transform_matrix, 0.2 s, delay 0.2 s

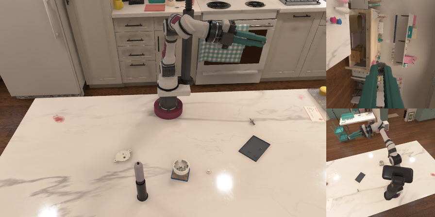R 401 278 617, 6 98 -20, 5 20 98, 8. Camera 1133 -48 964, -77 1 -64, 3 100 -2
matrix: -0.997 0.047 0.059 0.401 0.067 0.200 0.977 0.278 0.034 0.979 -0.203 0.617; gripper: 0.008

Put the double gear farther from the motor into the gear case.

matrix: -0.884 0.350 0.310 0.417 0.418 0.291 0.861 0.233 0.211 0.890 -0.404 0.538; gripper: 0.000
